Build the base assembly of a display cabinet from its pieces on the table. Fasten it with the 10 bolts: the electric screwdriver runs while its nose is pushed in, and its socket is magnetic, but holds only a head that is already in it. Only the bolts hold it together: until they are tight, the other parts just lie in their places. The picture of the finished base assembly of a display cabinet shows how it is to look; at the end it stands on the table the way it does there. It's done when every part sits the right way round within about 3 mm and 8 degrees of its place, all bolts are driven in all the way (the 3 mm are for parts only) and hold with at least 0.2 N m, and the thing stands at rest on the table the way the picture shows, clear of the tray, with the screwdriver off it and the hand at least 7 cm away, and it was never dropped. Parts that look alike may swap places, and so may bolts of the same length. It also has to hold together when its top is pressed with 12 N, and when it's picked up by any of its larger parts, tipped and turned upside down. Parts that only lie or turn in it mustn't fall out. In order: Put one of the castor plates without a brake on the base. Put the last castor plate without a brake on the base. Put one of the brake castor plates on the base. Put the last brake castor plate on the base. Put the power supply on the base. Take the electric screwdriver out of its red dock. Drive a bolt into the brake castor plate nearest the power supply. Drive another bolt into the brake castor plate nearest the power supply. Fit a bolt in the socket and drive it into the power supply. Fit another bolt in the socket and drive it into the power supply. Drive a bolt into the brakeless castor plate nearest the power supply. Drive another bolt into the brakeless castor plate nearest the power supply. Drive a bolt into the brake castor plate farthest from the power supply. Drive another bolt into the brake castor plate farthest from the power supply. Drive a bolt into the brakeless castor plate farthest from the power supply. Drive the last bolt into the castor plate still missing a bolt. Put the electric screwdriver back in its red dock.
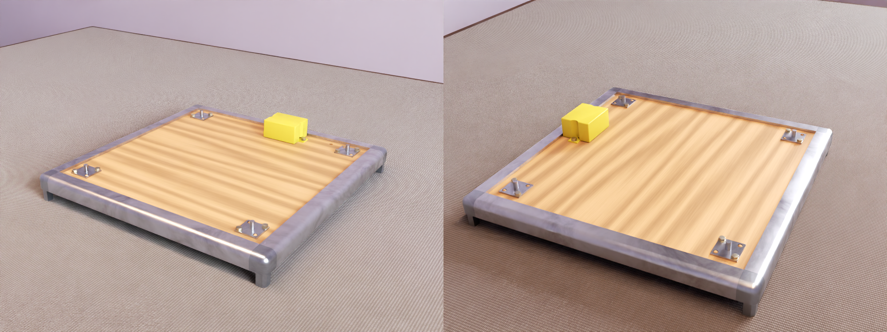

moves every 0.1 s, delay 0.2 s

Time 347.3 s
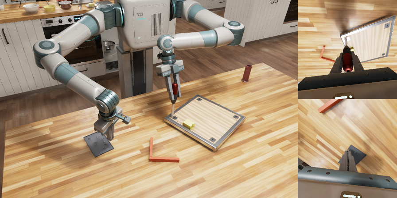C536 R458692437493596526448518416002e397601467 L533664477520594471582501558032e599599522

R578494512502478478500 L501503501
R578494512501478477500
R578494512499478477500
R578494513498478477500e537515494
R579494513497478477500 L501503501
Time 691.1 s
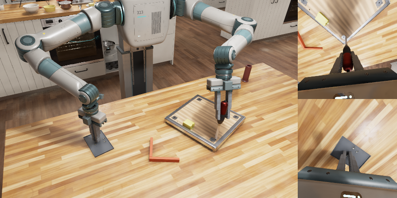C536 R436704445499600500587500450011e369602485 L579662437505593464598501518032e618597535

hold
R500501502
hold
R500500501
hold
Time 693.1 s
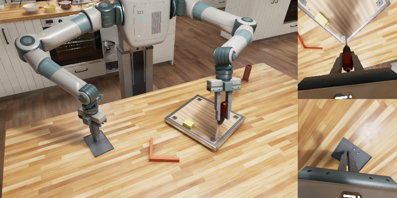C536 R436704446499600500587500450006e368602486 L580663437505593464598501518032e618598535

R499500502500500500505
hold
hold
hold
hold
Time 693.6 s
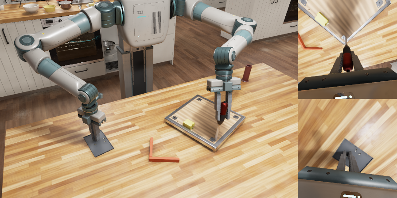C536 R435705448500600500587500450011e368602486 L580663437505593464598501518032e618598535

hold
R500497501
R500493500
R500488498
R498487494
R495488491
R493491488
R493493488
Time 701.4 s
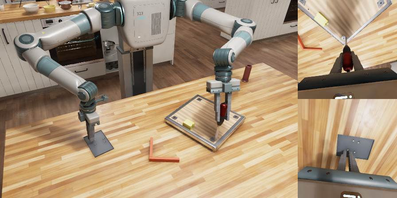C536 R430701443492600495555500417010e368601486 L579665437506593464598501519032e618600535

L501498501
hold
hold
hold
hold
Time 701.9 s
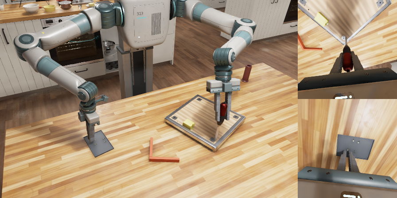C536 R430701443492600496555501417010e368601486 L579664437505593464598501518032e618599535

hold
hold
hold
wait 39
R501500501499501500500
R501503502499503500500
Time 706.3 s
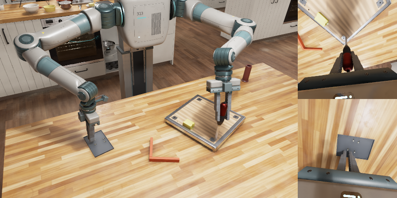C536 R430701443492600496555501417010e368601486 L579664437505593464598501518032e618599535

R502505502500504500500
R502506502500504500500
R501504501
R501503501
R500502501
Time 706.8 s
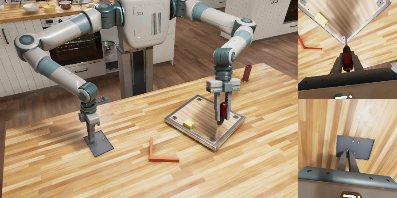C536 R431702444492600495553500415010e368602486 L579664437505593464598501518032e618599535

hold
R500501501
R501502501
hold
hold
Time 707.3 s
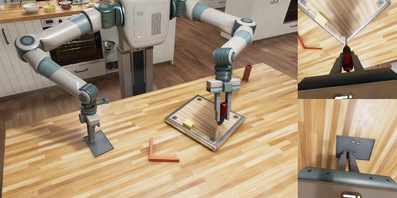C536 R431704444492600495551500414010e368602485 L579664437505593464598501518032e618599535

hold
R500500501500500500497
hold
hold
hold
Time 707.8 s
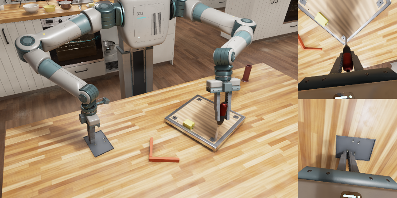C536 R431704444492600496551500414004e369602485 L579664437505593464598501518032e618599535

hold
hold
R501500501500500500497
hold
hold
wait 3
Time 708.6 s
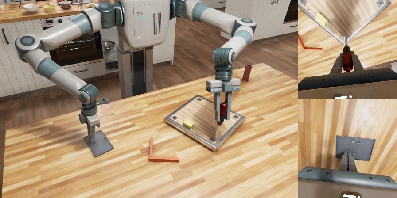C536 R431704444492600496551500414002e369602485 L579664437505593464598501518032e618599535

hold
hold
hold
hold
hold
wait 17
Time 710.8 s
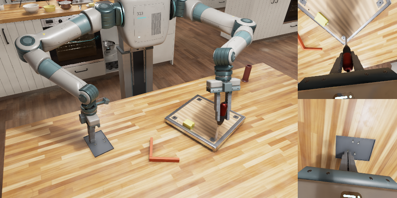C536 R431704444492600496551500414002e369602485 L579664437505593464598501518032e618599535

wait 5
R500495501
R500489502
R500478501
R502467501
R514465503500501498500
R531469507501502495500e508491492
R549479511502503492500
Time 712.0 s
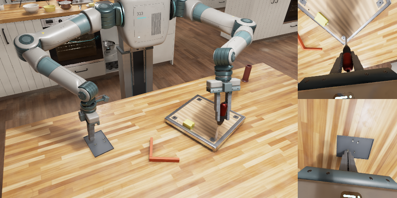C536 R431700444492600496551500414002e367601486 L579664437505593464598501518032e618599535

R562487513503504490500
R569493515504504489500
R573495515504504488500
R574496516504504488500
R574497518504504488500e534509478
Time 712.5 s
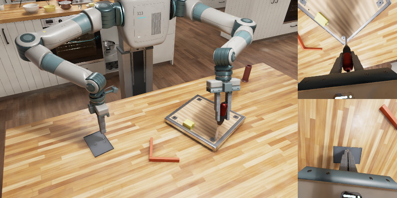C536 R448692447501600498548498412002e372599482 L579664437505593464598501518032e618599535

R574497518504504488500
R574497517504504488500
R574496516504504487500
R574496516504504487500
R573495516505504488500e539513483
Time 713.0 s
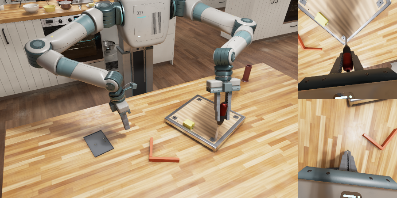C536 R476691453517599503543496410002e386603473 L579664437505593464598501518032e618598535

R573495516505504488500
R573495517505504488500
R574495517505504488500
R573495517505504488500e544516488
R573494516505504488500
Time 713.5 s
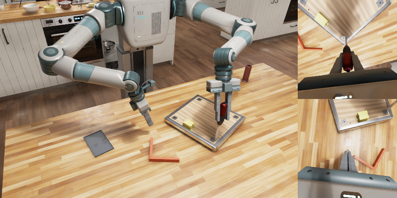C536 R505689459532594508537495407002e401608467 L579664437505593464598501518032e618599535

R572496516505504488500
R573496516505504488500
R573496517505504488500
R573495517505504488500
R569496517505503489500
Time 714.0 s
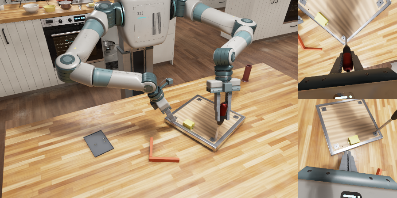C536 R533688465547587513531497405002e418615463 L579664437505593464598501518032e618599535

R565497516505503490500e545518502
R554501514504503492500
R542507512503502494500
R531513510
R523518509
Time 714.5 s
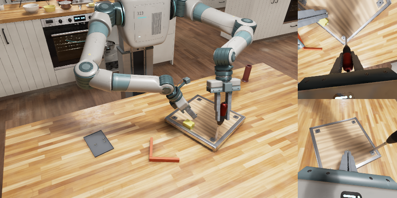C536 R559687471559579517527500404002e435622463 L579664437505593464598502518032e618599535

R516518508
R510515506
R505510503
R502508502
R501506501
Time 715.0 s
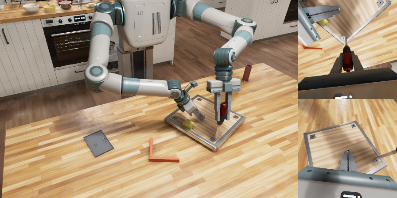C536 R568693474561577517526501404002e443628465 L580664437505593464598502518032e618599535

R500506501
R500504501
hold
hold
L500501501
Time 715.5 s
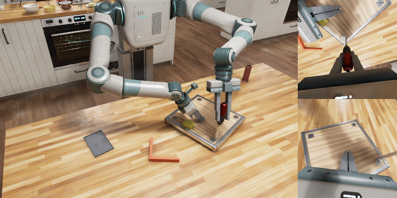C536 R569696474562577517526500404002e444629466 L579664437505593464598502518032e618599535

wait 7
L500497501
L499491501
L499482501
L499471501500499500500
L501464510499495503500
L505464522499488506500
R499497501 L510470538498479511500
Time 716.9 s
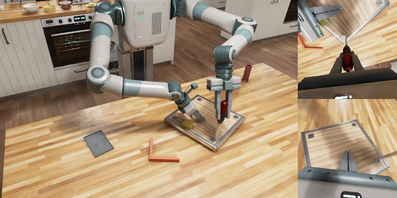C536 R569696474562577517526501404002e444630466 L579660437505593464598501518032e618597535

R499491501 L515478551497472515500
R496481500 L518484560497466518500
R494471498499499500500 L520488565497464520500
R491470497499490501500 L519489567498463521500
R489474496500479501500 L517489567498463521500
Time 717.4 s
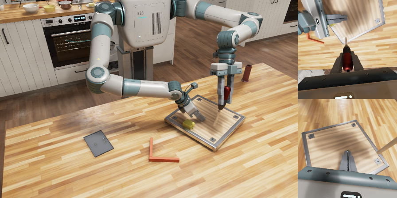C536 R569694474561577517526501403002e444629465 L583650450502592462589515543032e629594546

R493480498500474500500 L517488566499463521500
R498486501501475500500 L517489565500464521500
R504490504501481499500 L514492555500470518500
R508491505500487499500 L510496543500477514500
R510492507500492500500 L504502526500485509500
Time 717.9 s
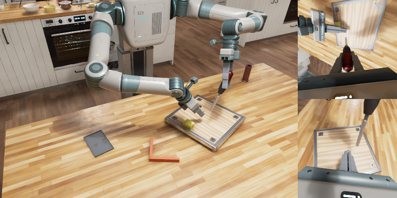C536 R566685473556578530547500412002e445623463 L590646475497591459551537577032e644597569

R511492507 L499507513501491506500
R509494506 L496507505
hold
hold
hold
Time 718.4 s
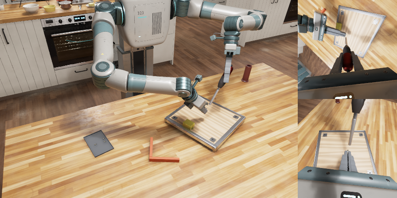C536 R570682475552577537557501418002e451622463 L593647486494591458528542586032e648600580

hold
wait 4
L499498501499500500500
hold
hold
hold
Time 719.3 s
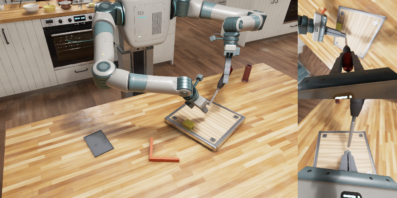C536 R571682475552577537557501418002e452622464 L592648486493590458527542587032e648600580

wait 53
R499498501500500499500
R500497501502500496500
R501496502504500493500
R502495502507500490500
R503494503508500489500
R503493502508500488500
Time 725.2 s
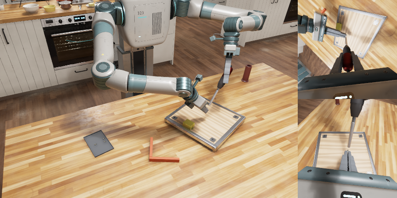C536 R571682475554575538557500418002e451623464 L592648486493590457527543586032e648600580

R503493503507500489500
R502494502
R502495502
R501496502
hold
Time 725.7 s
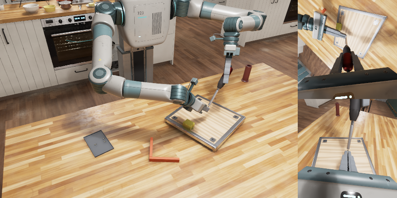C536 R573680476563563545558500418002e447631466 L592648486493590457527543586032e648600580

R500497502
R500498502
R500498502
R501498502
R500498502
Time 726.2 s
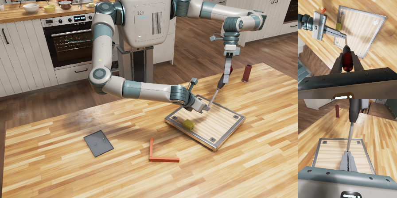C536 R573679476564562545558500418002e447631467 L592648486493590457527543586032e648600580

R501498503
R500498502498500502500
R499498502496500505500 L498499500500501500500
R499498501494500508500 L497499499497506499500
R498497501493500510500 L497498498494512497500
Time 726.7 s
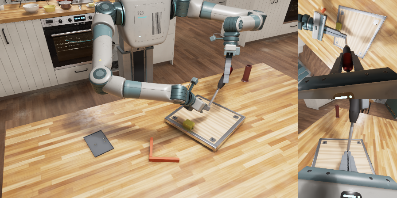C536 R574679477564563545557500418002e448631466 L593648487494590458527542586032e648600580

R498496500493499510500e516473492 L496498497489521494500e505502516
R498495500493500510500 L496497497486529491500
R498496500495500507500 L495497497483534489500
R499496501497500504500 L495497498482537488500
L495497498481538488500
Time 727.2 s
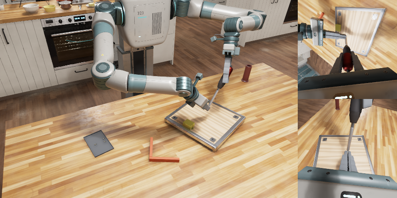C536 R573679476555574539558500418002e452622463 L592647485491587452544547576032e650600584

L495496498481538487500
L494496498481538487500
L494496499482538487500
L493496500481538487500
L493496501481538487500
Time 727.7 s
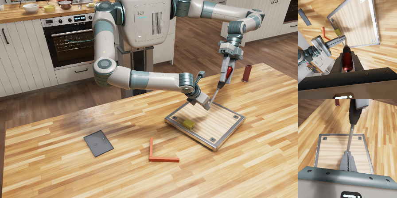C536 R573678476552577537558500418002e454619463 L591646484476576440581550532032e652603596

R499498501 L494496501482536488500
L494496501484533489500e501501505
L496497501488523492500
hold
hold
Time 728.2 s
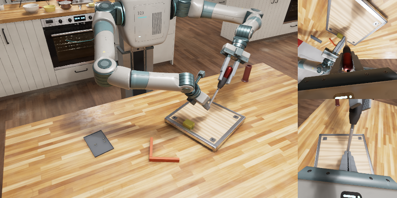C536 R573678476552577537558500418001e454619463 L589645484457567439590537477032e653604602

L498498500
hold
hold
hold
hold
hold
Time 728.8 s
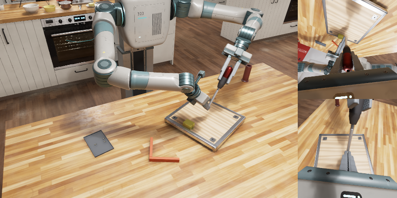C536 R573678476552577537558500418002e453619463 L588645484453565440588532465032e654604603

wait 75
R499499501500500500514
R499499501500500500508
hold
hold
hold
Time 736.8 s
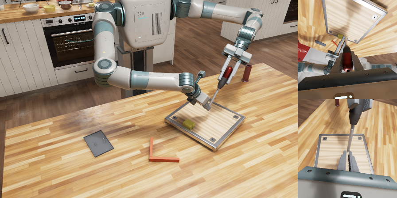C536 R573678476552577537558500418010e454619463 L588645484453565440588531465032e654604603

hold
R496501499
R490505496
R481508491
R469508486
R456506482502504503500 L497499503503497500500
R444505480506513508500 L495501509509491500500
R436505481511522514500 L491503516517483501500
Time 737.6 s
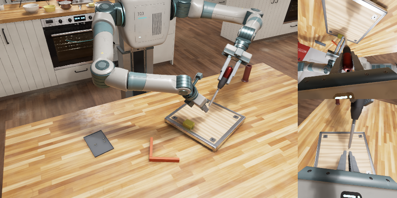C536 R569680474552577537558500418009e450621462 L589645484453565440588531465032e654604603

R434506483514528518500 L489505523523474501500
R434506485515532521500 L487507528526468501500e496492473
R434506485516535522500 L487508531527462500500
R433507485516538523500e457479502 L486508534527458499500
R431507485516541523500 L486508536526454497500
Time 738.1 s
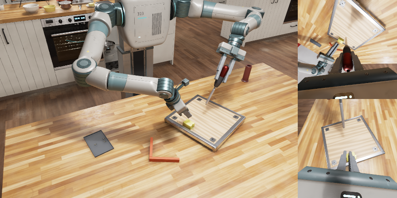C536 R546683467548581533532519407009e431617461 L586647490466577446593537494032e653600599

R428508485515543523500 L485507538524451495500
R426508485515545523500 L485507539522448493500
R425508483514545523500 L485506539519447491500
R426508483513546522500 L484506539516446489500e464489425
R427509483511547521500 L483505539513447486500e459473425
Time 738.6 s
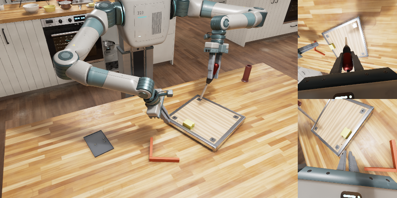C536 R520686461539588527472539413009e413610463 L581651504497593464577525558032e648596579

R427508483510547520500e460485513 L485505537509451485500e458460432
R427507484509548520500 L487505533506458485500e458454442
R426508485508548519500e461491516 L491510525504469488500e467462459
R427506486507549519500 L496513516502481493500e477472474
R427505486505549518500e464488519 L498514508e486481486
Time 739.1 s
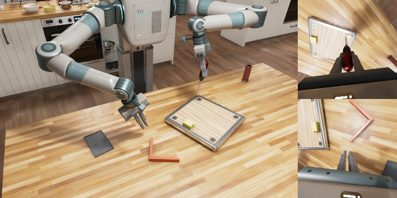C536 R491690454528594520418535455009e395603468 L574654518529595490525503597032e634586552

R428506486504550517500 L500513505501496499500e493487493
R428508485503550516500 L500510503
R429507484502550515500 L500505502
R433507484501547514500 L500502501
R440508486500542512500 L501502501
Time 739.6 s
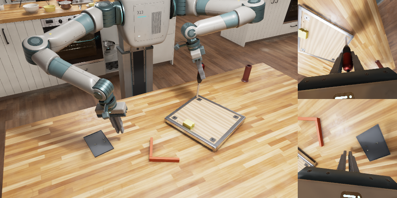C536 R463693448517598512403514520009e380600476 L573660522536593497508500600032e628578545

R454510489499532509500 L501502501
R468513494499522506500
R481515497499512504500
R489516499500506502500
R494512500 L500499502
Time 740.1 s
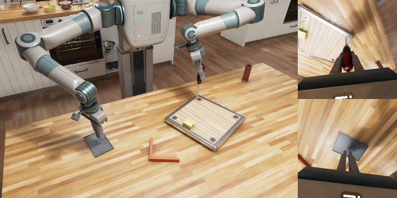C536 R441696442507600506425501566009e371599483 L573661521537593498508499600032e628579545

hold
hold
hold
hold
hold
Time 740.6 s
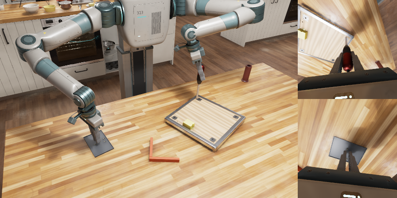C536 R438701442506600506429500570009e371601483 L573661522537593498508499600032e628579545

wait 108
R500501501500499500500e504498496 L501499501
R500504500500496500500 L501499500
R500505499500495500500 L502500500
R500505499500495500500
R500504500 L501501500
R500503501 L501501501
